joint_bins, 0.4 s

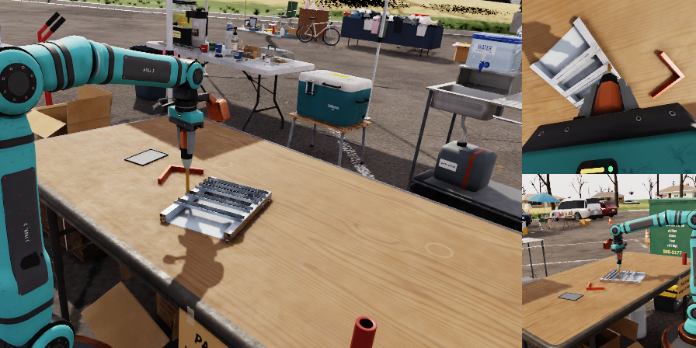R joints -14 -3 104 0 78 17, 611 139 188, 1 -2 -100, 4 100 -2, 34. Base. Camera -182 -840 659, 70 59 -40, 67 -74 8

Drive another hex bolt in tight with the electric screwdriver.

128 128 128 128 128 128 55 128 128 128
